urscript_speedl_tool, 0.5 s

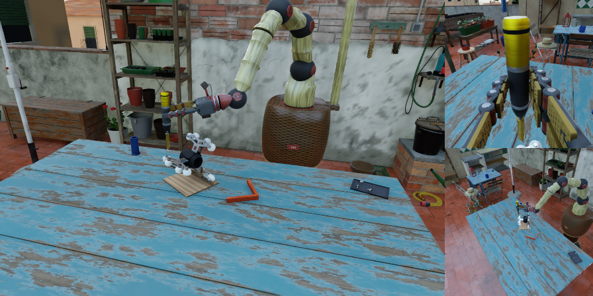R -207 344 1093, -97 21 -11, -12 -1 99, 30. Base. Camera 664, 1 41 91, 100 -2 0

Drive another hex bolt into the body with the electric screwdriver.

speedl(in_tool([-0.046, 0.001, 0.007, -0.01, 0.01, 0.01]), a=5)
rq_move(255)
set_base([0.000, 0.000, 0.000])
